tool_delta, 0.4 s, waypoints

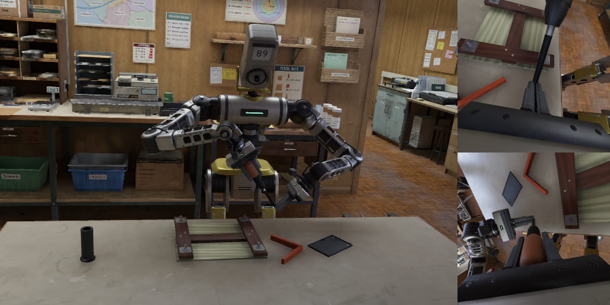R 133 528 1544, 58 81 7, -81 58 -12, 34. L 236 655 1555, -70 71 -7, -10 0 99, 2. Base. Camera 1515, 2 28 96, 100 -6 0

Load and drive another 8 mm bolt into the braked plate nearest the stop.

R500500503500501500491 L502500501501521501498 B500500500
